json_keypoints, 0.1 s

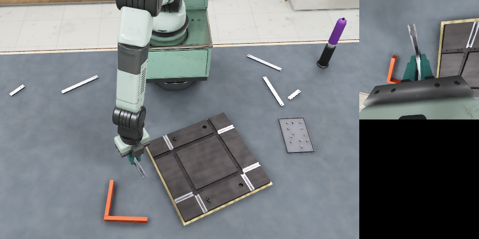R 430 -147 73, 3 -4 -100, -47 88 -5, 13. Camera 1001 -31 1071, -58 3 -81, 5 100 0
{"arm": {"points": [426.6, -142.0, 192.9, 437.5, -161.8, 73.9, 422.1, -133.0, 72.2]}}

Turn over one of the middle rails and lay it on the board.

{"arm": {"points": [435.0, -90.3, 194.6, 442.9, -105.8, 75.5, 433.9, -87.9, 74.2]}}
